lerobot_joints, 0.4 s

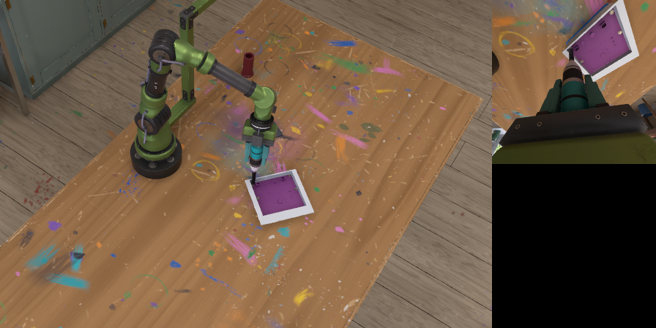R joints -7 5 18 116 -39 72 83, 329 82 180, 10 -24 -96, 93 36 1, 41. Camera 841 -889 1657, -29 51 -81, 83 56 6
{"j1.pos": -6.7, "j2.pos": 5.0, "j3.pos": 17.7, "j4.pos": 115.6, "j5.pos": -38.8, "j6.pos": 72.2, "j7.pos": 82.6, "grip.pos": 43}

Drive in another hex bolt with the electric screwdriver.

{"j1.pos": -5.0, "j2.pos": 2.0, "j3.pos": 17.1, "j4.pos": 115.2, "j5.pos": -36.6, "j6.pos": 70.2, "j7.pos": 66.6, "grip.pos": 33}
